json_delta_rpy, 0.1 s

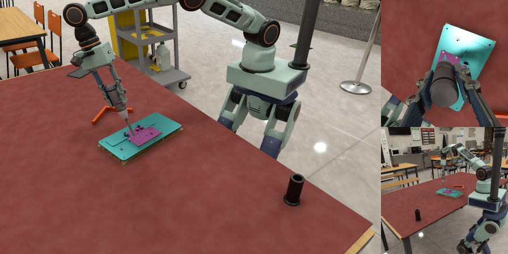R 590 -219 204, -12 30 -95, 51 -80 -32, 36. Base. Camera 1084 533 671, -63 -54 -56, -65 76 -1

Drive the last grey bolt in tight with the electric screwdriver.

{"arm": {"grip": 0.15}}
